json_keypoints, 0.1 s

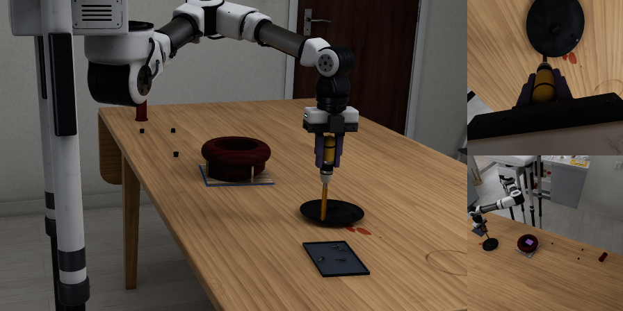R 688 -51 918, 0 0 -100, 99 -16 0, 29. Base. Camera 17 -1279 1347, 33 90 -29, 94 -33 3
{"arm": {"points": [687.3, -51.3, 1037.6, 663.5, -47.5, 917.5, 711.9, -55.2, 917.7]}, "base": [0.0, 0.0, 0.000]}

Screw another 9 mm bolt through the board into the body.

{"arm": {"points": [687.1, -50.2, 1036.3, 669.7, -45.7, 916.2, 705.4, -55.0, 916.3]}, "base": [0.0, 0.1, 0.000]}
